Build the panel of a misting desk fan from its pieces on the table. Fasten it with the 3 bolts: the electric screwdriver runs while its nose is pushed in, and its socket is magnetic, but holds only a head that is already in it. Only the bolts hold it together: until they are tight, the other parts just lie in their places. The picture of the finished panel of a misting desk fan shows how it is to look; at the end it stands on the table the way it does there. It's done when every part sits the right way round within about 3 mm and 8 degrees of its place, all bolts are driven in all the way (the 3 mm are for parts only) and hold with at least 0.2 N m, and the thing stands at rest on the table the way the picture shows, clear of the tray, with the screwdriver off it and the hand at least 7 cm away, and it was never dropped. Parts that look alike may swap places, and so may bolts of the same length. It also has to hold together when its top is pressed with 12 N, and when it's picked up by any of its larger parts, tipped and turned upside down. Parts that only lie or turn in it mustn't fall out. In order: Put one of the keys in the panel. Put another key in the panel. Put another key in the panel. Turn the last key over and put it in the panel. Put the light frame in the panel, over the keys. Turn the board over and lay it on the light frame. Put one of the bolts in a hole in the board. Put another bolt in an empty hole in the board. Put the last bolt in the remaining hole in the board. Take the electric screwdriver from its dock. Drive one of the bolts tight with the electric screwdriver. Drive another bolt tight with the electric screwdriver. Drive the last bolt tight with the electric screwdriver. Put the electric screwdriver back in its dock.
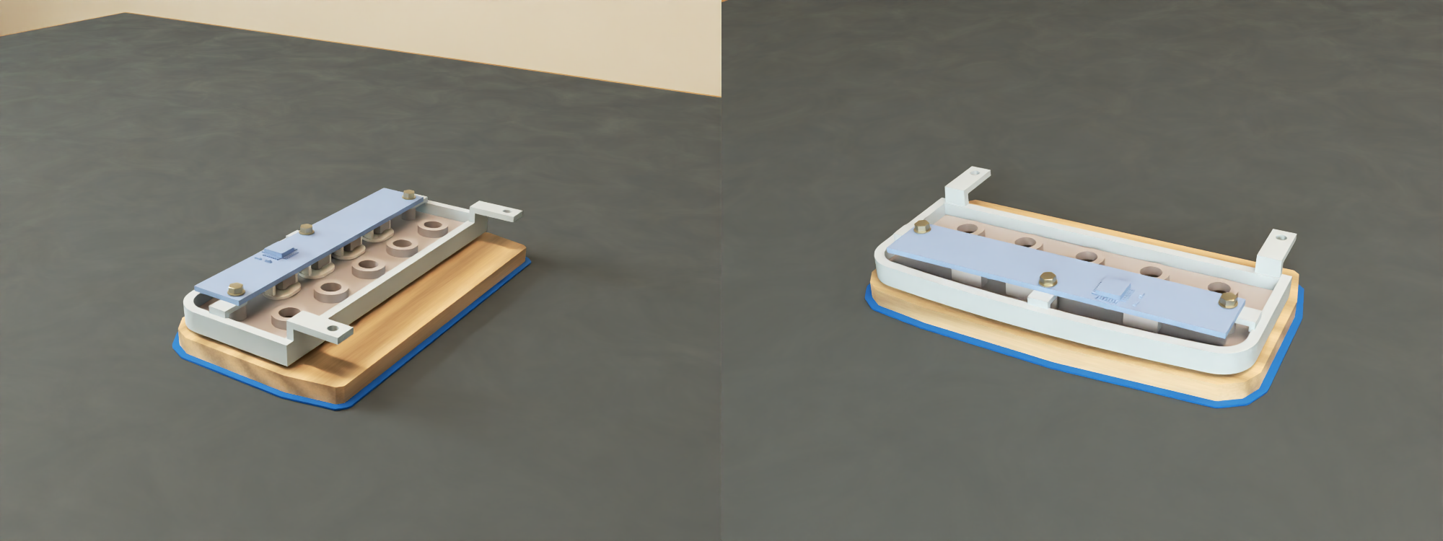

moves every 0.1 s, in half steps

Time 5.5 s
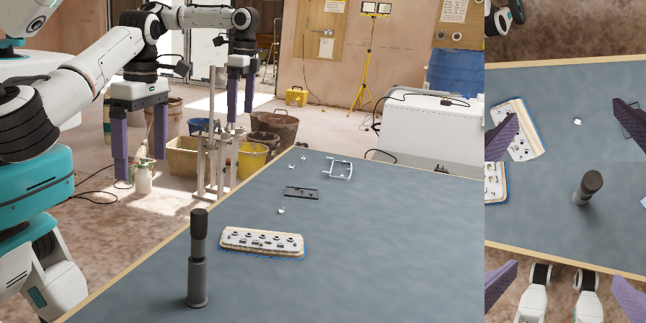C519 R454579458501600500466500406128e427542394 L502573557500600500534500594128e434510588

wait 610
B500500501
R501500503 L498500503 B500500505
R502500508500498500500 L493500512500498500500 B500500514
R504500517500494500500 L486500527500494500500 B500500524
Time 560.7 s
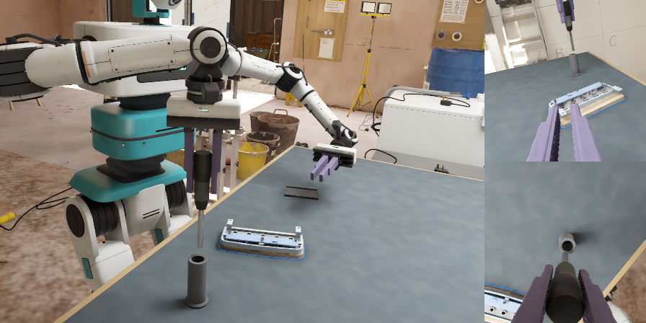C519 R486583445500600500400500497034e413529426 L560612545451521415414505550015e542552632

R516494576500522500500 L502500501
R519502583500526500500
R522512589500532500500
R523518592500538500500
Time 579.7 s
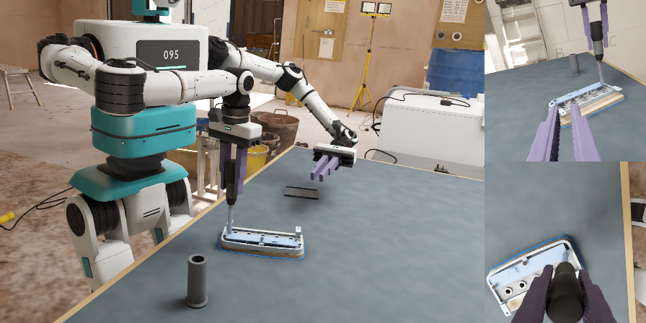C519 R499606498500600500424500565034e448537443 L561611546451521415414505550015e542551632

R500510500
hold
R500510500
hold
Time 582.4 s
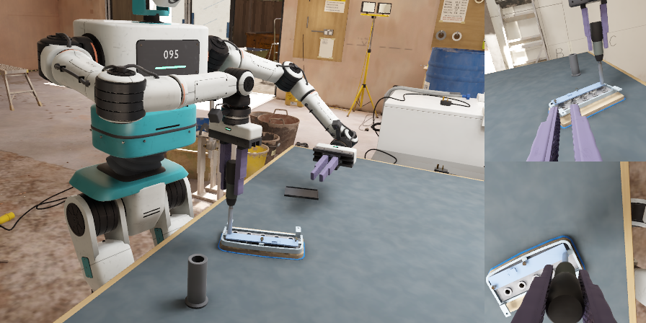C519 R499606498500600500424500565034e448540444 L561611546451521415414505550015e542551632

hold
hold
hold
hold
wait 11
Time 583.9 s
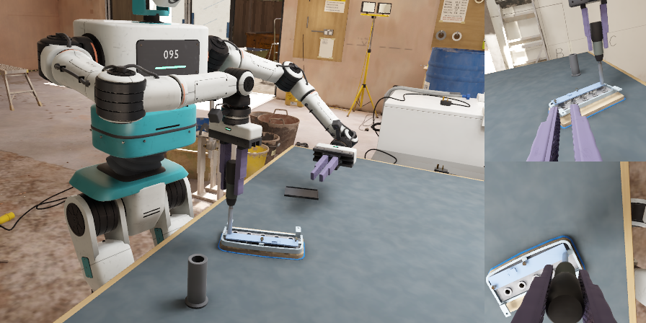C519 R499606498500600500424500565034e448540444 L561611546451521415414505550015e542551632

hold
hold
hold
hold
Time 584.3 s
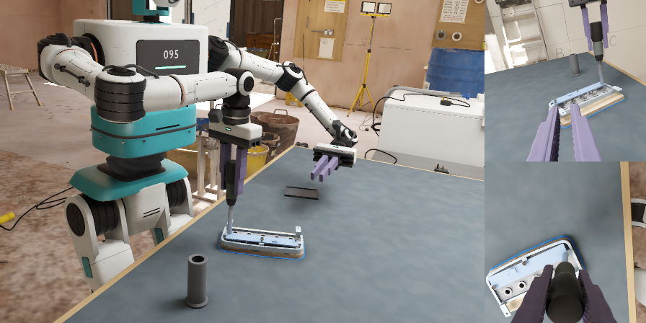C519 R499606498500600500424500565034e448540444 L561611546451521415414505550015e542551632

hold
R500502500
R500492500
R500484500
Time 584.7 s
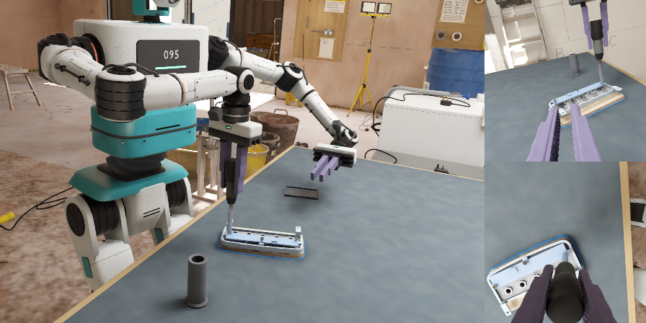C519 R499605498500600500424500565034e448539444 L561612546451521415414505550015e542551632

R501476498
R508456495
R519446493
R547462482
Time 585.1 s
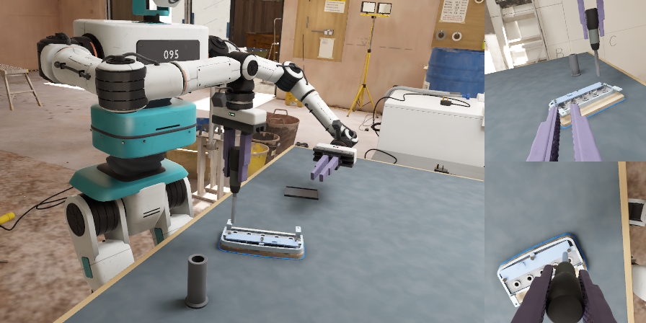C519 R503596497500600500424500565034e449535444 L561611546451521415414505550015e542551632

R571486469
R572498467
R562502472
R541510483498500499500
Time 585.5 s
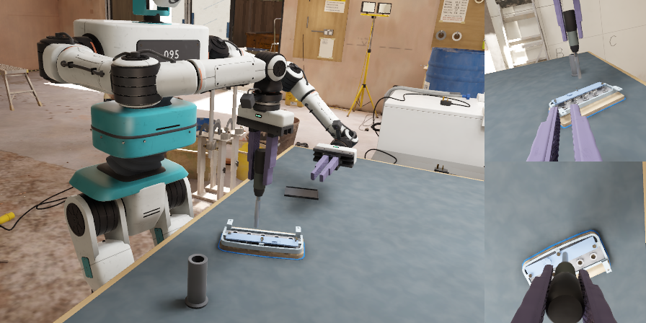C519 R517596490499600500424499565034e454534449 L561612546451521415414505550015e542551632

R522518490
R509514496
hold
R498500499
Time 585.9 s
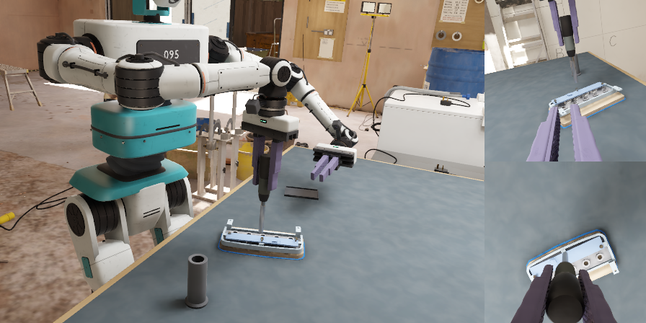C519 R519598490500600500424500565034e455535450 L561611546451521415414505550015e542551632

hold
hold
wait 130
R502504504
R507514507
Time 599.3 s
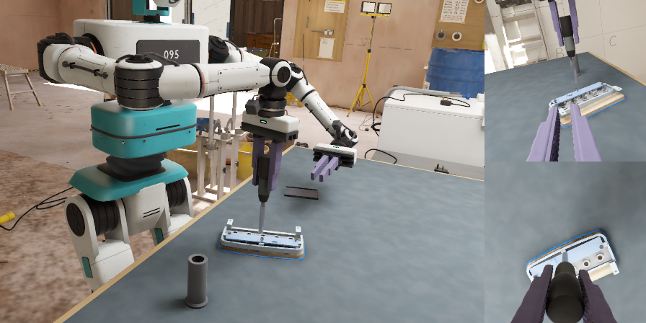C519 R519599490500600500424500565034e455535450 L561612546451521415414505550015e542551632

R507520507
R505520503
R503512502501500498500
R502504501
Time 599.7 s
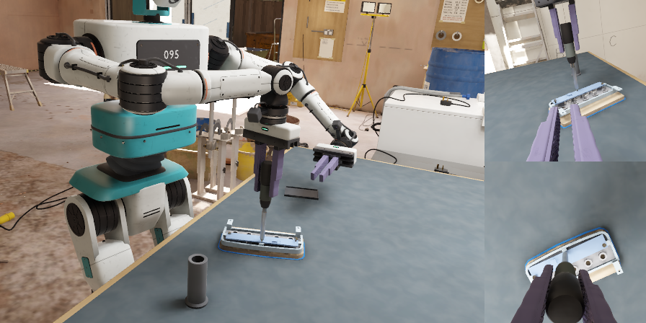C519 R520603491500600500424500565034e456537451 L561612546451521415414505550015e542551632

hold
hold
R500498500
hold
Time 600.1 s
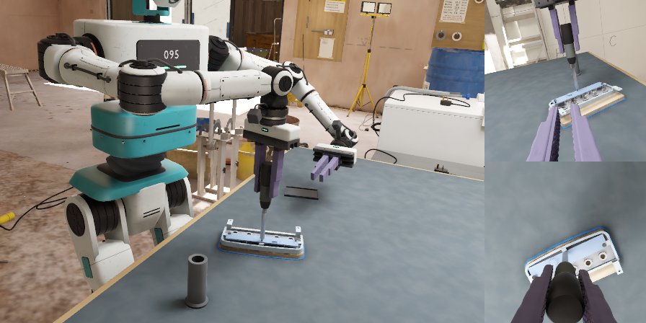C519 R520604491500600500424500565034e456538451 L561612546451521415414505550015e542551632

hold
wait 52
R500502500
R500506500
R500510500
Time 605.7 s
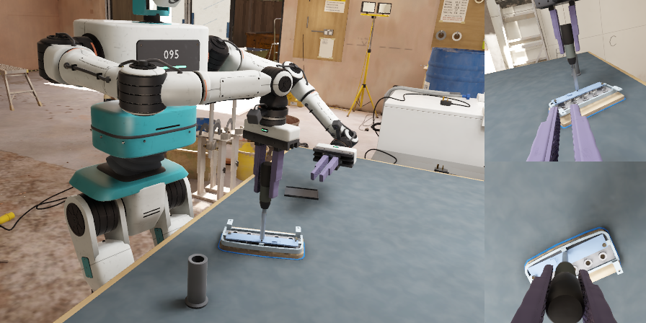C519 R520604491500600500424500565034e456538451 L561611546451521415414505550015e542551632

R500512500
hold
hold
R500508500
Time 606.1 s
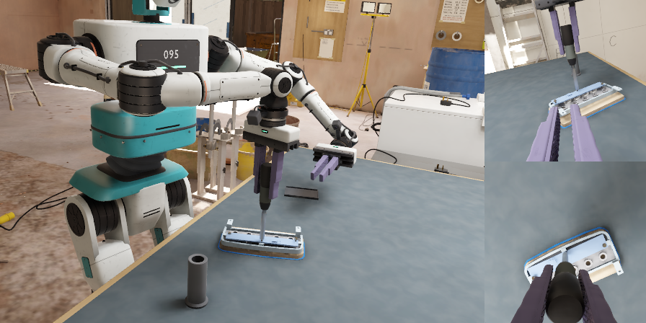C519 R520604491500600500424500565034e456538451 L561612546451521415414505550015e542551632

R500510500
R500510500
R500510500
hold
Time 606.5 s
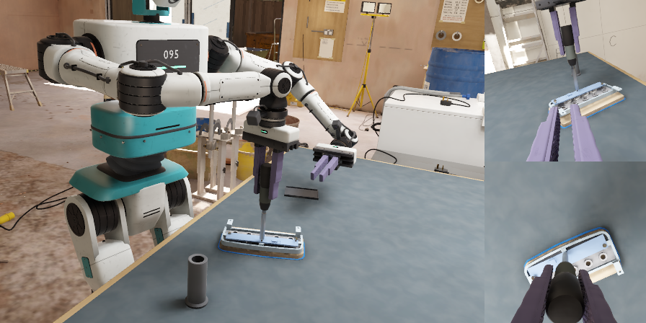C519 R520605491500600500424500565034e456538451 L561612546451521415414505550015e542551632

R500510500
hold
hold
hold
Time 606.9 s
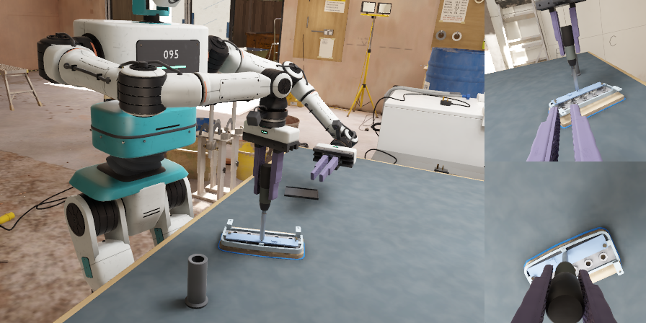C519 R520605491500600500424500565034e456538451 L561611546451521415414505550015e542551632

R500510500
hold
hold
hold
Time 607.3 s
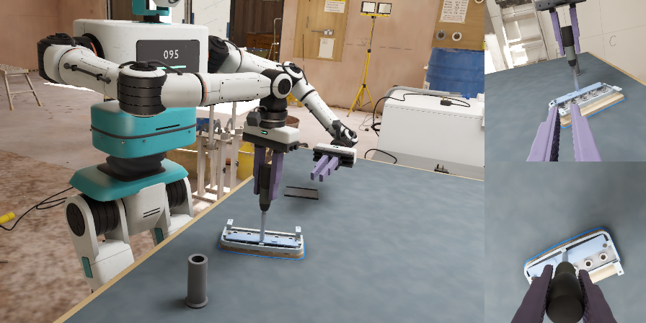C519 R520605491500600500424500565034e456538451 L561611546451521415414505550015e542551632

R500510500
hold
R500510500
R500512500
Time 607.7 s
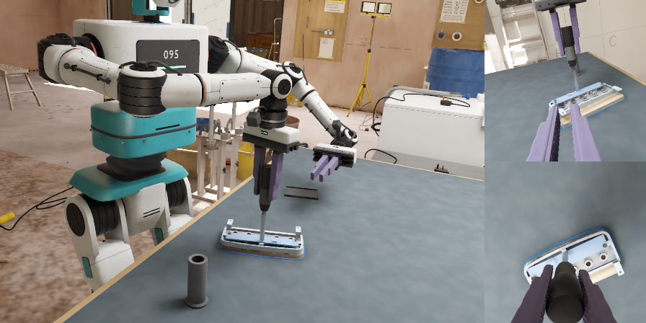C519 R520605491500600500424500565034e456539451 L561611546451521415414505550015e542551632

hold
hold
R500512500
hold
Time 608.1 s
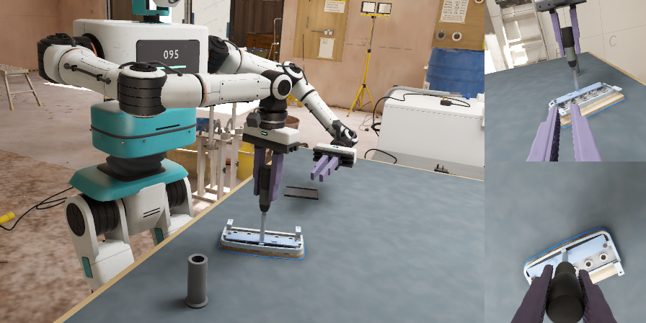C519 R520606491500600500424500565034e456539452 L561611546451521415414505550015e542551632

hold
hold
hold
R500512500
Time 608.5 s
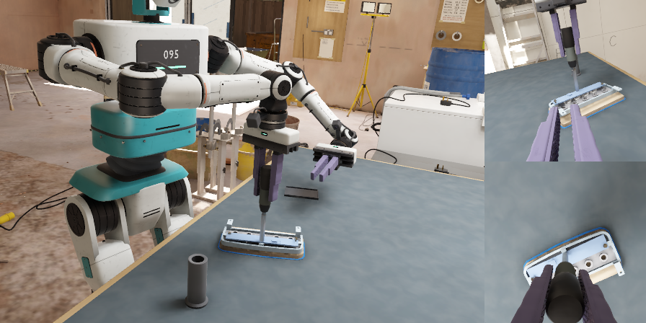C519 R520606491500600500424500565034e456539452 L561611546451521415414505550015e542551632

hold
hold
hold
hold
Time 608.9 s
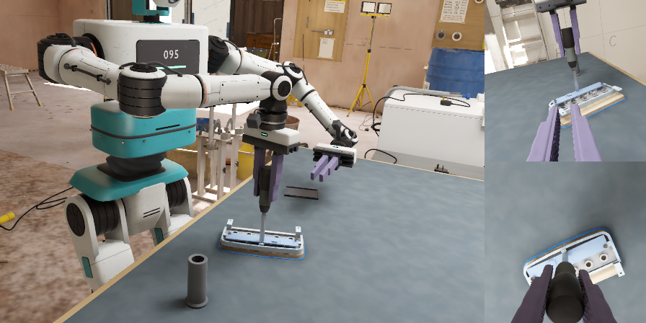C519 R520606491500600500423500564034e456539452 L561611546451521415414505550015e542551632

R500512500
hold
hold
R500512500
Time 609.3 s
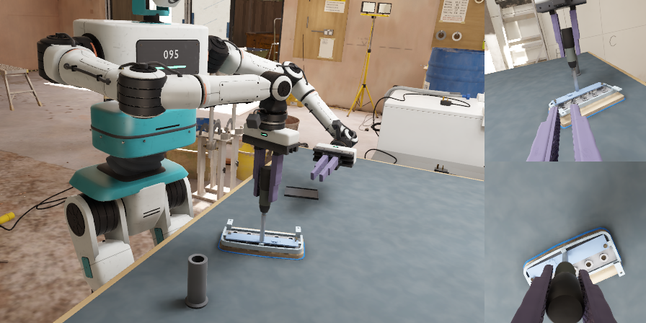C519 R520606491500600500424500565034e456539452 L561611546451521415414505550015e542551632

hold
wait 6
Re500494500
hold
hold
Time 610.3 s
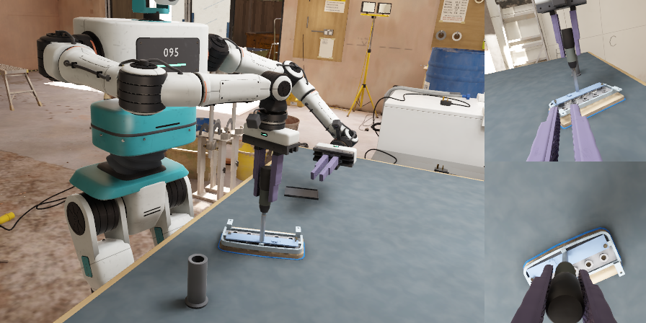C519 R520606491500600500424500565034e456538452 L561611546451521415414505550015e542551631

hold
hold
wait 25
R500508500
R500500500
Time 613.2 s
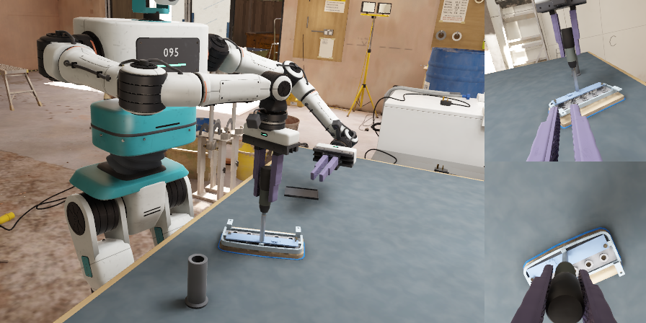C519 R520606491500600500424500565034e456538452 L561611546451521415414505550015e542551631

R500490500
R502482501
R504466500
R512448500
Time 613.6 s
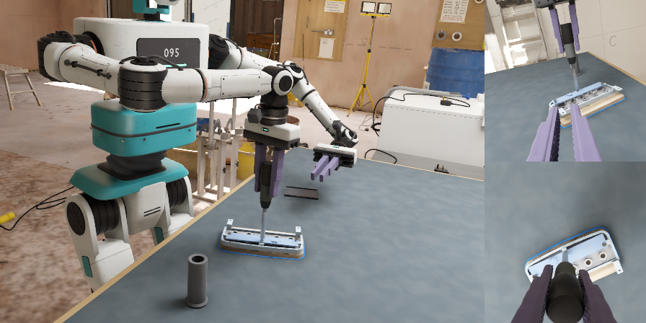C519 R520602491500600500424500565034e456535452 L561612546451521415414505550015e542551631

R531454500
R564474500
R580492500
R574500502
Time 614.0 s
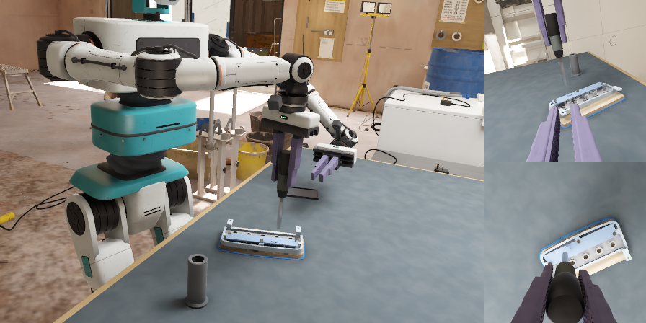C519 R532596491499600501424499565034e464532461 L561612546451521415414505550015e542551631

R556506502
R532514501
R516516501
R506510499498502499500
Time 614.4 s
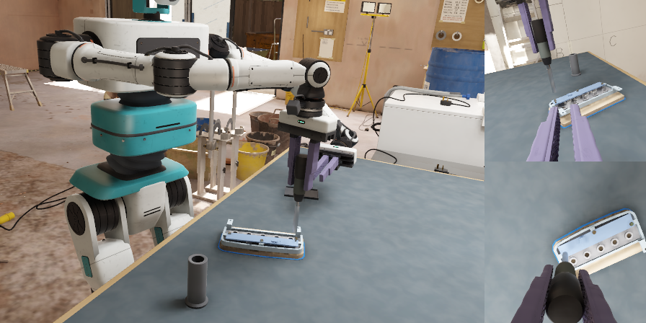C519 R540598492500600500424500565034e468532470 L561612546451521415414505550015e542551631

hold
hold
R500498500
hold
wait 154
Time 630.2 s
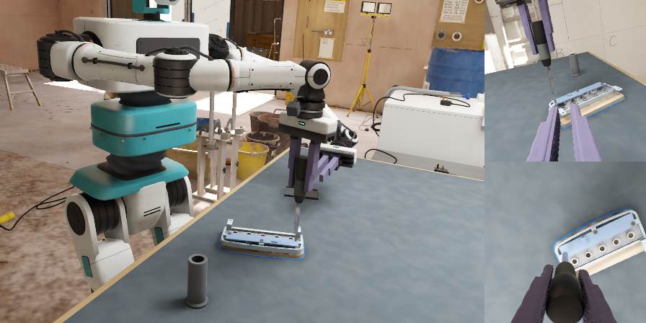C519 R541599491500600500424500565034e468533470 L561612546451521415414505550015e542551631

R504506505
R509516512
R509520512
R503516507
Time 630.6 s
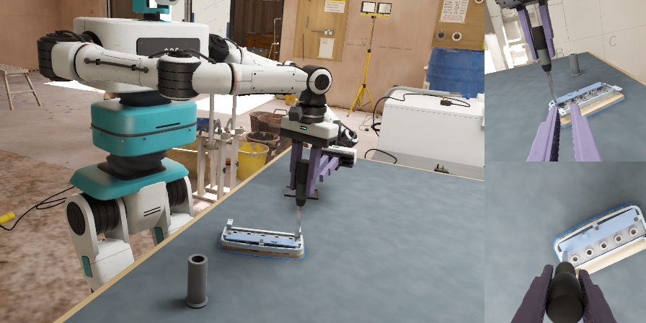C519 R542602494500600500424500565034e470534473 L561612546451521415414505550015e542551631

R499510502
hold
hold
hold
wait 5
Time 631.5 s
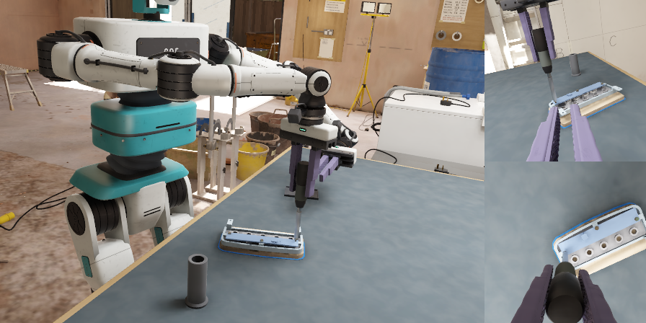C519 R542603494500600500424500565034e470535473 L561612546451521415414505550015e542551631

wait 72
R500504500
R501508498
R499508497
R499508494
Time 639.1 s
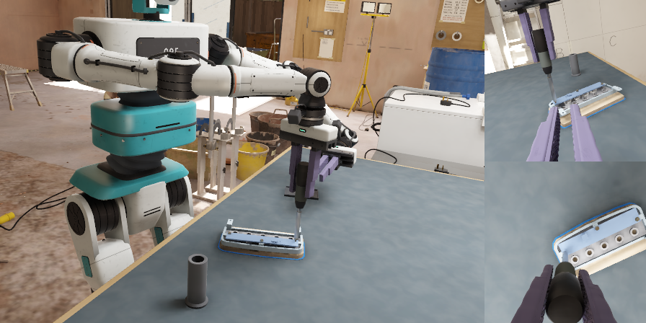C519 R542603493500600500424500565034e470535473 L561611546451521415414505550015e542551631

R499508494
R499508497
R501506498
R501508498
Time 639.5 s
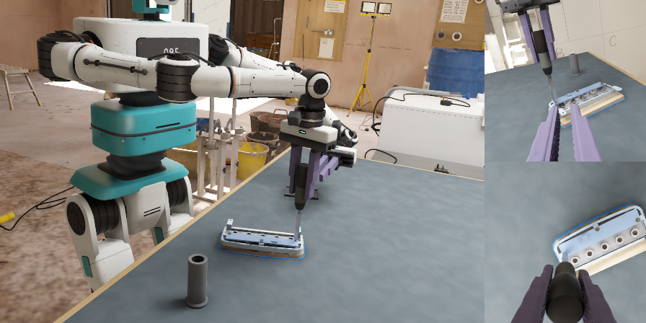C519 R542604493500600500424500565034e469535472 L561611546451521415414505550015e542551631

R501510498
hold
R501510498
hold
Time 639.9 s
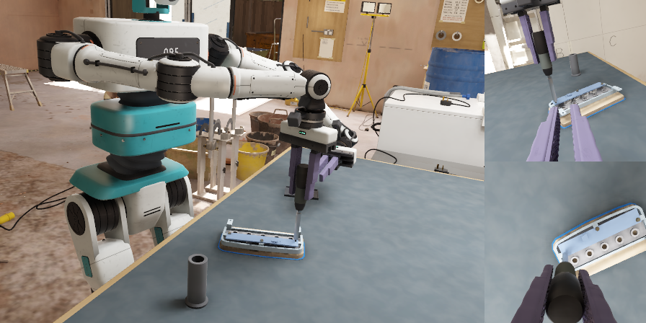C519 R542605493500600501424499565034e469536472 L561611546451521415414505550015e542551631

hold
R501510498
hold
R500510500
